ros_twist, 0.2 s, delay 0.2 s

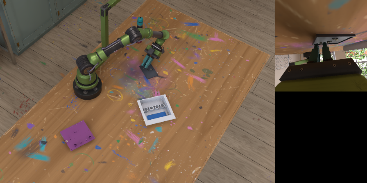R 186 342 25, -7 -76 -64, 100 -10 0, 15. Camera 841 -889 1657, -29 51 -81, 83 56 6

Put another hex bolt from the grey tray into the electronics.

twist: {linear: {x: 0.000, y: 0.000, z: 0.000}, angular: {x: 0.00, y: 0.00, z: 0.00}}
gripper: {position: 0.007}
